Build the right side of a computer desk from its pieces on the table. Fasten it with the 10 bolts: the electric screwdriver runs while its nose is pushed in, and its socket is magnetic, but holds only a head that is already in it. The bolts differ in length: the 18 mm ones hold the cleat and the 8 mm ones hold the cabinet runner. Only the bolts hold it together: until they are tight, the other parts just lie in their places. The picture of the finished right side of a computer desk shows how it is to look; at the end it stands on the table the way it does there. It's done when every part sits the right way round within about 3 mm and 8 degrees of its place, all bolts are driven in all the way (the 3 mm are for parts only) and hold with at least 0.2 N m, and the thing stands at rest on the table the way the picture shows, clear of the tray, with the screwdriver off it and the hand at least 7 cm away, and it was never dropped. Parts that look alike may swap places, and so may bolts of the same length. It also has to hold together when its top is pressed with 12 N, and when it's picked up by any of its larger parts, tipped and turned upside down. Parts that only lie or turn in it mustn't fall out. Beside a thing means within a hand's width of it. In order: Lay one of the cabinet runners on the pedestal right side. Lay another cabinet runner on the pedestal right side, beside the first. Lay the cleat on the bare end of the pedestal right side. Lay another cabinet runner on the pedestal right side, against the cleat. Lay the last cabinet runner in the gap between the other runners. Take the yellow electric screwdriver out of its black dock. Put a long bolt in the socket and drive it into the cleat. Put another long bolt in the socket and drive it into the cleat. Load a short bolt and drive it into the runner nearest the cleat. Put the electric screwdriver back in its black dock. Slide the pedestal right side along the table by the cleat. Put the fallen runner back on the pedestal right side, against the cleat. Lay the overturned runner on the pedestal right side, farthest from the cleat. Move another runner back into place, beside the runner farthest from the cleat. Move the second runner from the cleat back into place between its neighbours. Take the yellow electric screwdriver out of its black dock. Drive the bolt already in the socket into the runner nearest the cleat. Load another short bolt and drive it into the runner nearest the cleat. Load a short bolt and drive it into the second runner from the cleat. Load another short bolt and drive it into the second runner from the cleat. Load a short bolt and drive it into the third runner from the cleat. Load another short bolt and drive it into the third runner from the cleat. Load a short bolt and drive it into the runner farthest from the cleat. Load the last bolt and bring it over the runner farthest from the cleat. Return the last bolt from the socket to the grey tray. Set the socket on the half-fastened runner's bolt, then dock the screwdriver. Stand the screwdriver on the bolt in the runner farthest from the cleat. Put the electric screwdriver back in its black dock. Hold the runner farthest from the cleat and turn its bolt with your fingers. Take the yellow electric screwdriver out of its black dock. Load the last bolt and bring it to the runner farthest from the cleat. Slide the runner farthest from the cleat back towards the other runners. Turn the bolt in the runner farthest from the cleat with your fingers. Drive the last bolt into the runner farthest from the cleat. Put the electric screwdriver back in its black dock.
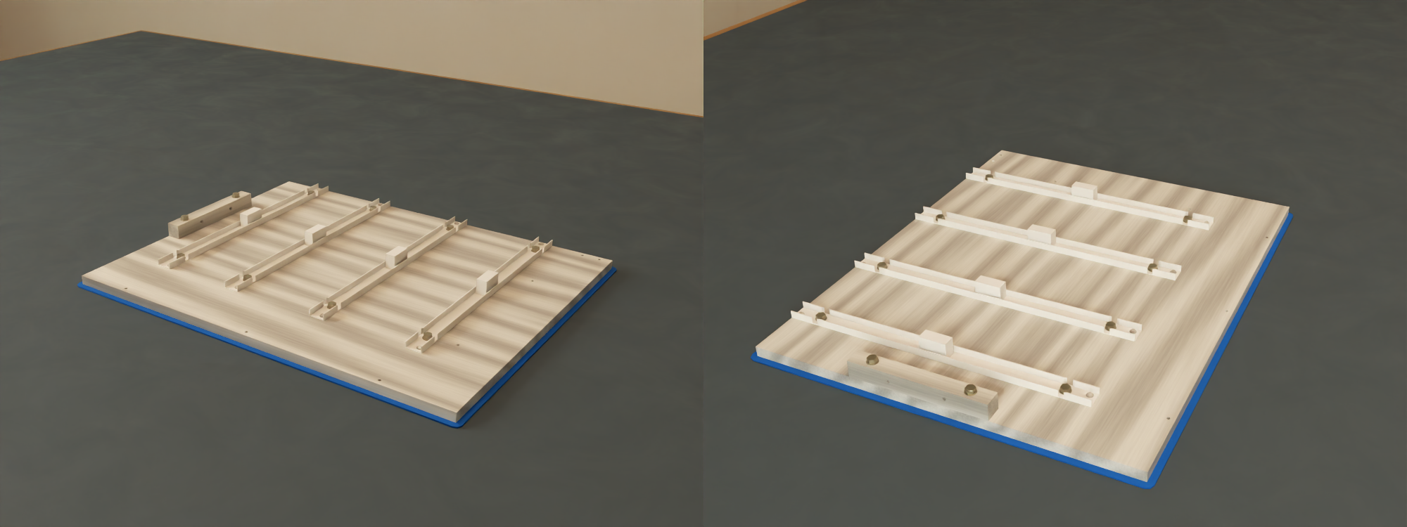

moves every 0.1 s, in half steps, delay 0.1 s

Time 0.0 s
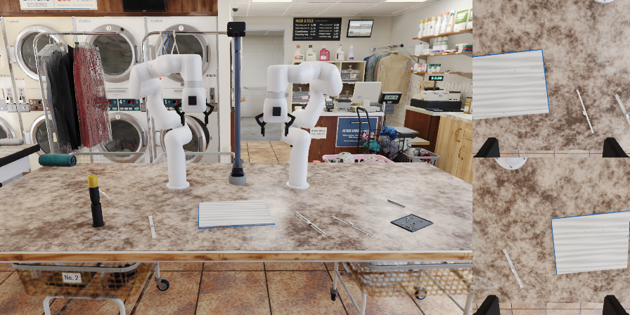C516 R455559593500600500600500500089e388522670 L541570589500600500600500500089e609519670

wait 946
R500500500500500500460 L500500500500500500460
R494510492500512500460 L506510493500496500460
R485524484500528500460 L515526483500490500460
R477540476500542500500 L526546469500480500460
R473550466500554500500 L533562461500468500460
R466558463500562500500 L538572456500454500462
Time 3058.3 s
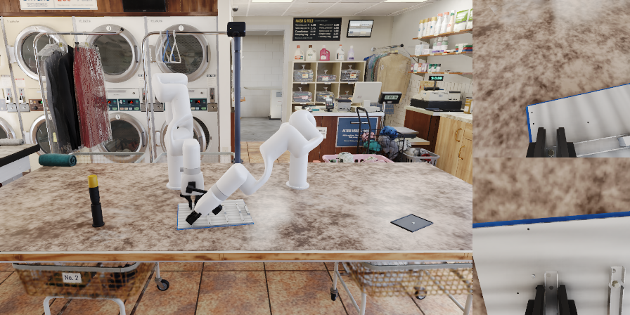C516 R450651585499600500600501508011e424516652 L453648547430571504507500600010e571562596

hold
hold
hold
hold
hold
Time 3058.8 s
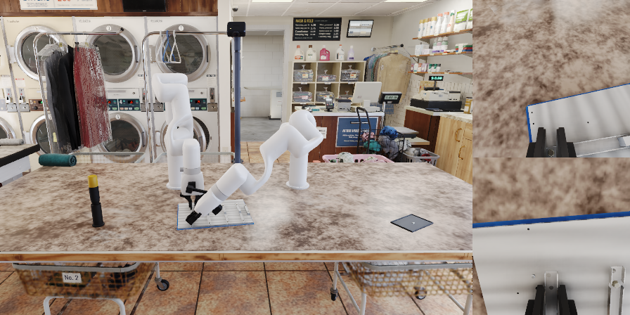C516 R450651585499600500600501508011e424516652 L453648547430571504507500600010e571562596

hold
hold
hold
hold
hold
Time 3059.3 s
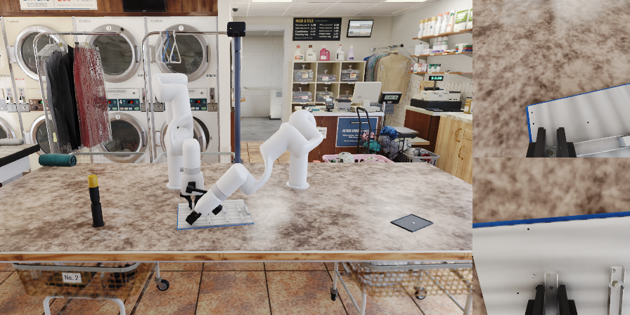C516 R450651585499600500600501508011e424516652 L453648547430571504507500600010e571562596

hold
hold
hold
hold
hold
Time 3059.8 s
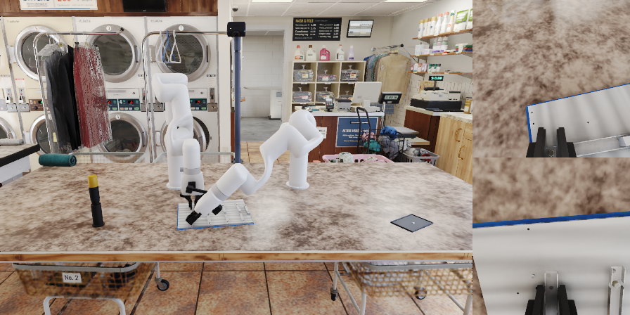C516 R450651585499600500600501508011e424516652 L453648547430571504507500600010e571562596

hold
hold
hold
hold
hold
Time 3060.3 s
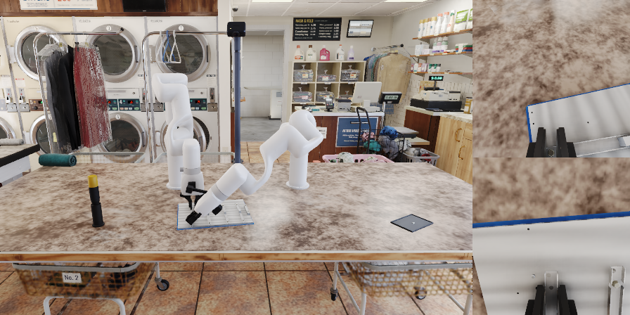C516 R450651585499600500600501508011e424516652 L453648547430571504507500600010e571562596

hold
hold
hold
hold
hold
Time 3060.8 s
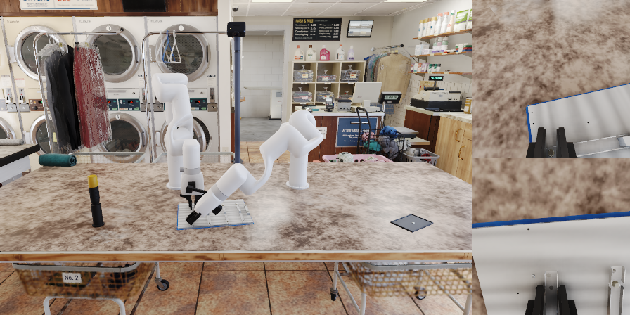C516 R450651585499600500600501508011e424516652 L453648547430571504507500600010e571562596

hold
hold
hold
hold
hold
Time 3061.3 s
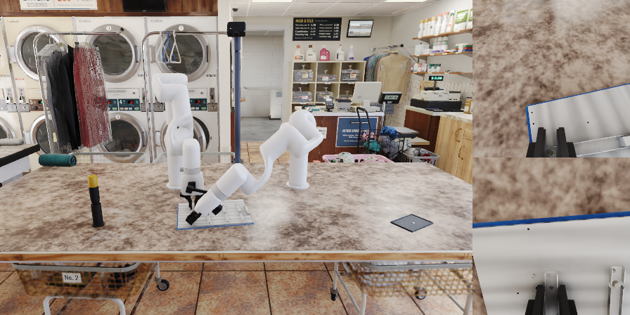C516 R450651585499600500600501508011e424516652 L453648547430571504507500600010e571562596

hold
hold
hold
hold
hold
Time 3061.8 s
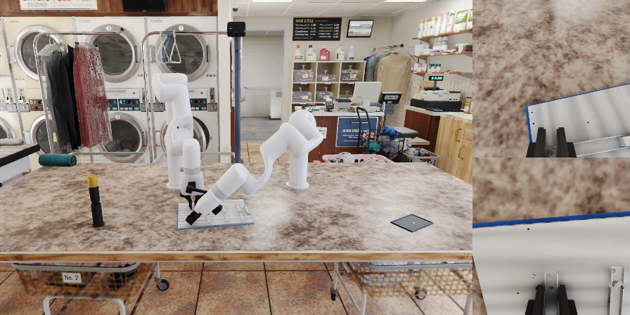C516 R450651585499600500600501508011e424516652 L453648547430571504507500600010e571562596

hold
hold
hold
hold
hold
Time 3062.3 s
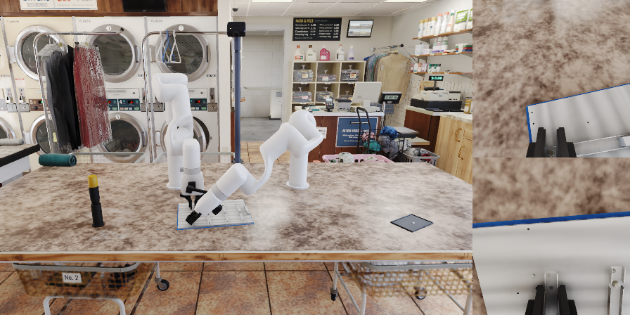C516 R450651585499600500600501508011e424516652 L453648547430571504507500600010e571562596

hold
hold
hold
hold
hold
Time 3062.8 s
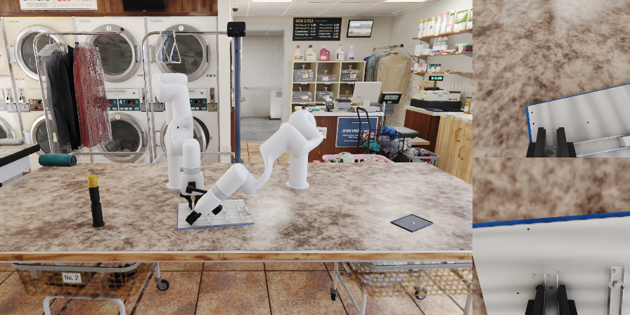C516 R450651585499600500600501508011e424516652 L453648547430571504507500600010e571562596

hold
hold
L500500500500500500490
L500502500
hold
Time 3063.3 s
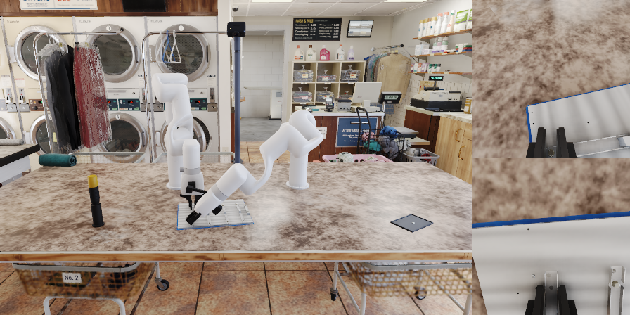C516 R450651585499600500600501508011e424516652 L453648547430571504507500600010e571562596

hold
hold
hold
hold
hold
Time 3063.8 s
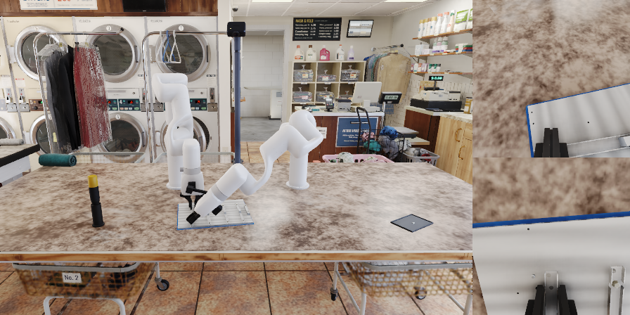C516 R450651585499600500600501508011e424516652 L453648547430571504507500600000e571562595

hold
hold
hold
hold
hold
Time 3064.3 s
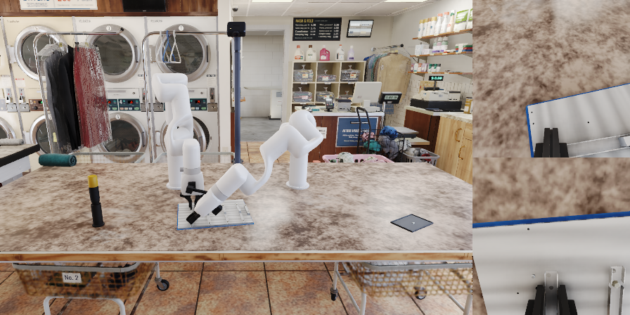C516 R450651585499600500600501508011e424516652 L453648547430571504507500600000e571562595

hold
hold
hold
hold
hold
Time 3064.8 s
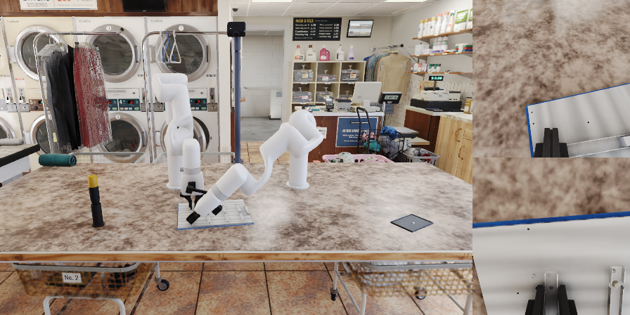C516 R450651585499600500600501508011e424516652 L453648547430571504507500600000e571562595

hold
hold
hold
hold
hold
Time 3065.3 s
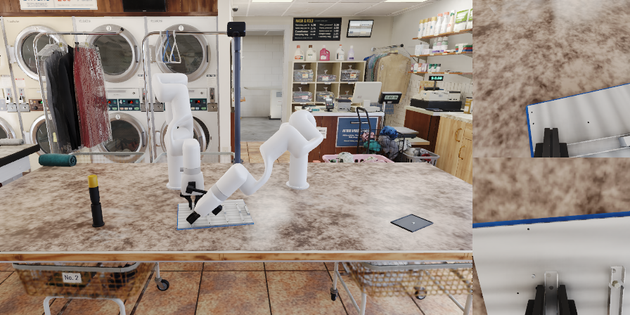C516 R450651585499600500600501508011e424516652 L453648547430571504507500600000e571562595

hold
hold
hold
hold
hold
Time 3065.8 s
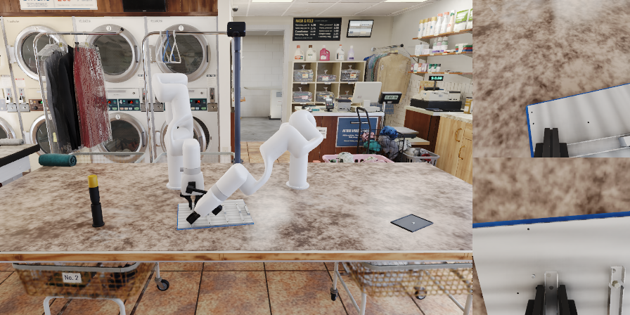C516 R450651585499600500600501508011e424516652 L453648547430571504507500600000e571562595

hold
hold
hold
hold
hold
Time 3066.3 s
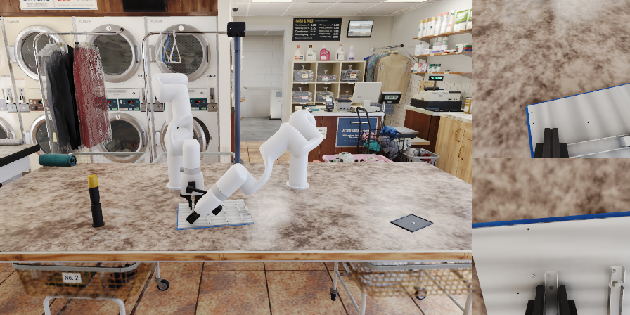C516 R450651585499600500600501508011e424516652 L453648547430571504507500600000e571562595

hold
hold
hold
hold
hold
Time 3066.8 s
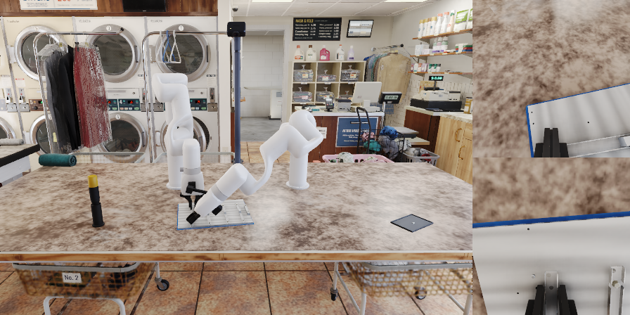C516 R450651585499600500600501508011e424516652 L453648547430571504507500600000e571562595

hold
hold
hold
hold
hold
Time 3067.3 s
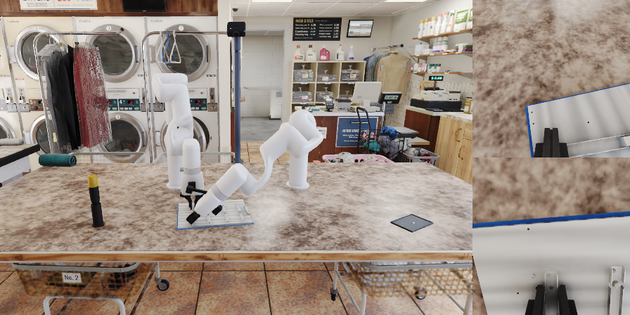C516 R450651585499600500600501508011e424516652 L453648547430571504507500600000e571562595

hold
hold
hold
hold
hold
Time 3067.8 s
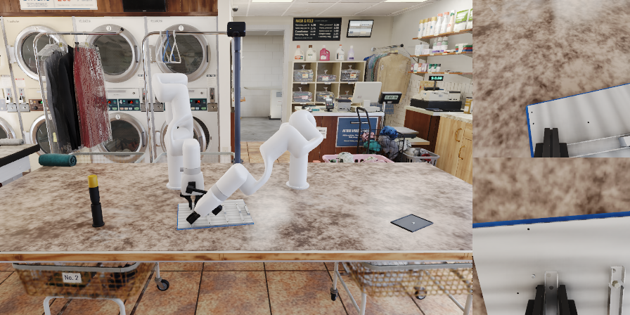C516 R450651585499600500600501508011e424516652 L453648547430571504507500600000e571562595

hold
hold
hold
L500502500
L500504500
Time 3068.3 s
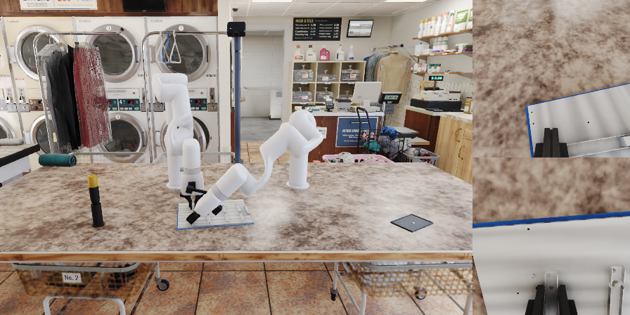C516 R450651585499600500600501508011e424516652 L453648547430571504507500600000e571562595

hold
L502506500
L502508500
L502510500
L503514503
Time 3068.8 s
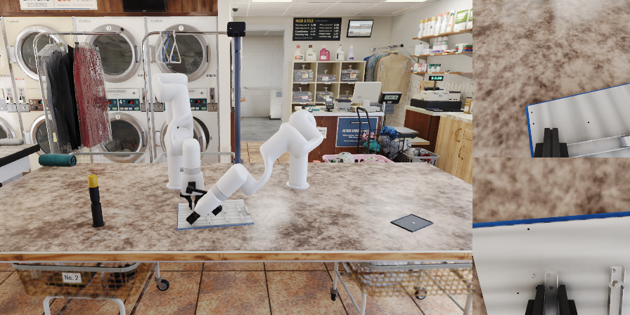C516 R450651585499600500600501508011e424516652 L453648546429571504507501600000e571562595

L505520503
L507524504
L509528506
L509534506
L511538507
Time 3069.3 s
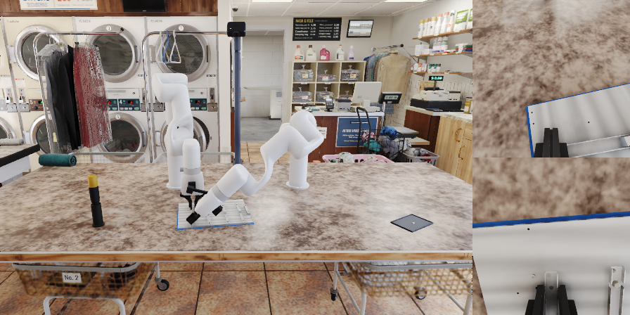C516 R450651585499600500600501508011e424516652 L453649547429570504507502600000e572563595

L512542509
L514548510
L516552510
L516556510
L517558513
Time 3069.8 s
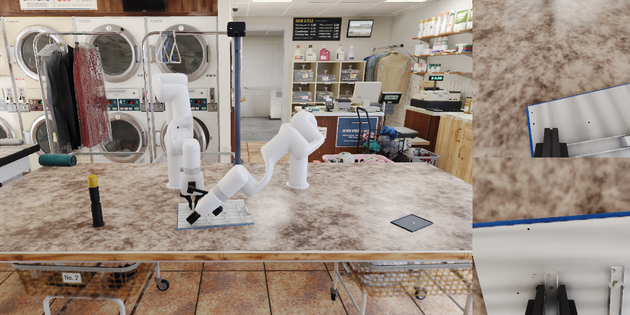C516 R450651585499600500600501508011e424516652 L453649547428569503507503600000e573563595

hold
hold
hold
hold
hold
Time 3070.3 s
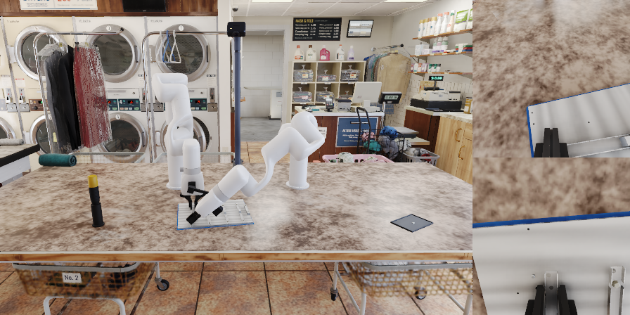C516 R450651585499600500600501508011e424516652 L453649547427568503507503600000e573564595

hold
hold
hold
hold
hold
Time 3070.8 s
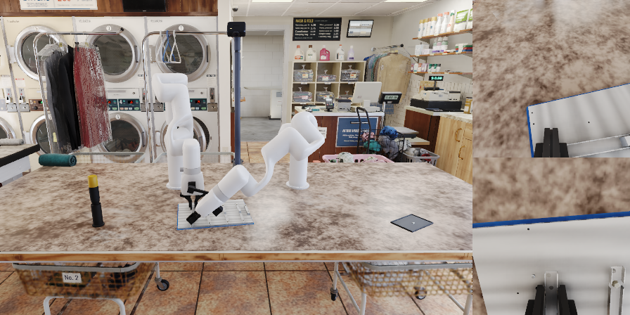C516 R450651585499600500600501508011e424516652 L453649547427568503507503600000e573564595

hold
hold
hold
hold
hold
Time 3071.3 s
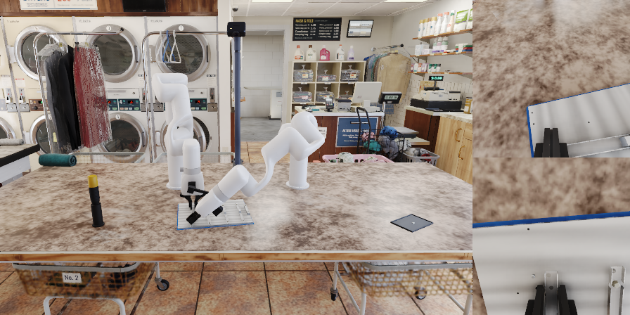C516 R450651585499600500600501508011e424516652 L453649547427568503507503600000e573564595

hold
hold
hold
hold
hold
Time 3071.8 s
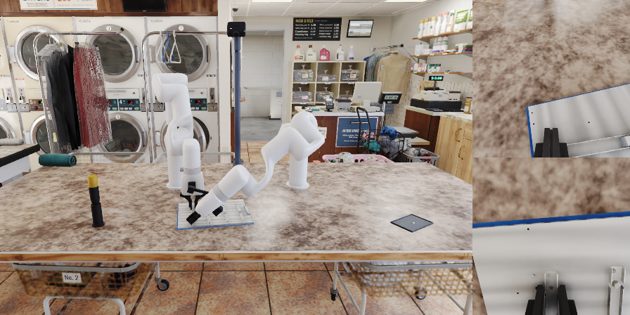C516 R450651585499600500600501508011e424516652 L453649547427568503507503600000e573564595

hold
hold
hold
hold
hold
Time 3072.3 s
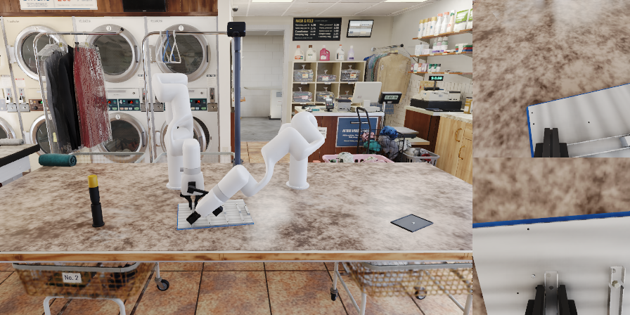C516 R450651585499600500600501508011e424516652 L453649547427568503507503600000e573564595

hold
hold
hold
hold
hold
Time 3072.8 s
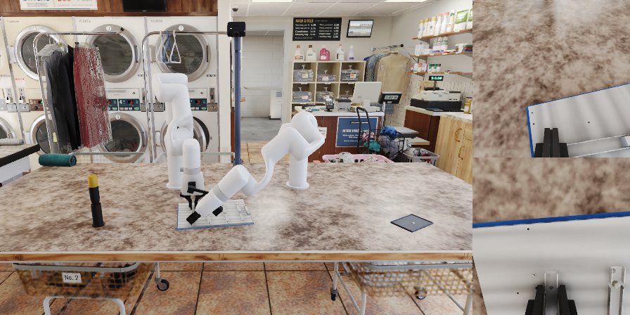C516 R450651585499600500600501508011e424516652 L453649547427568503507503600000e573564595

hold
hold
hold
hold
hold
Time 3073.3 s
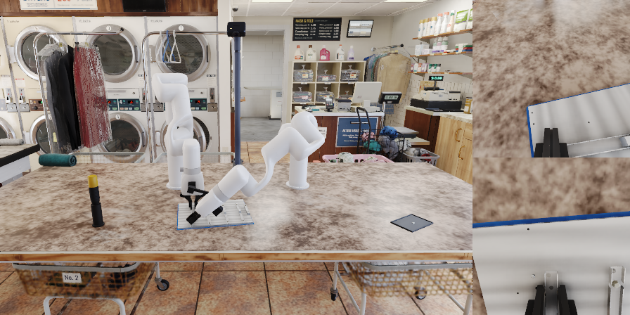C516 R450651585499600500600501508011e424516652 L453649547427568503507503600000e573564595

hold
hold
hold
hold
hold
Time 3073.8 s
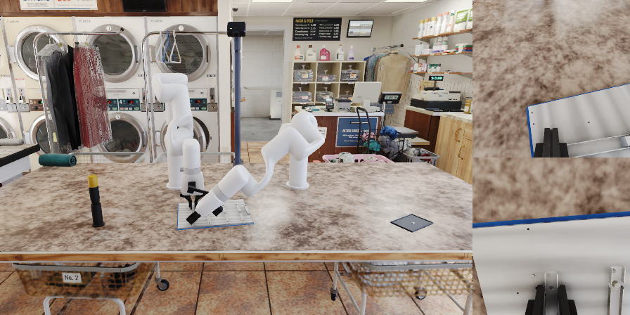C516 R450651585499600500600501508011e424516652 L453649547427568503507503600000e573564595

hold
R500500500
R492500498500496500500 L515558512506498491500
R486500497500494500500
R484500496500494500500 L517558513506496491500
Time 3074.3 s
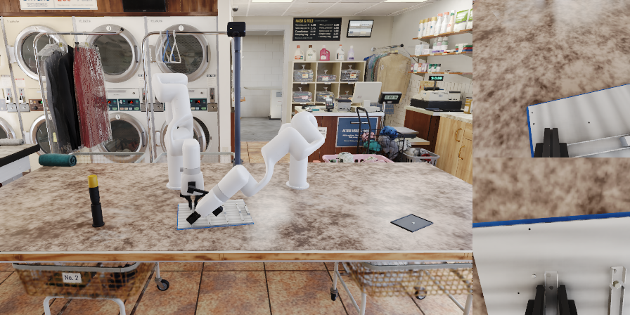C516 R450651585499600500600501509011e424516652 L453649547427569502506503600000e573564595

R488500497 L517558513506496493500
R492500498500500500500 L517558513506496493500
R496500499500502500500 L515558512506496491500
R500500498500504500500 L515558512506496491500
R506500500500506502500
